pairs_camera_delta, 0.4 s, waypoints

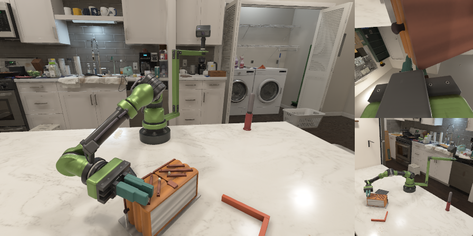R -71 170 384, 92 26 -29, 37 -34 86, 14. Camera 417, 0 -94 -33

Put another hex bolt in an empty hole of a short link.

position x=+1 y=-6 z=-2 grip=-3
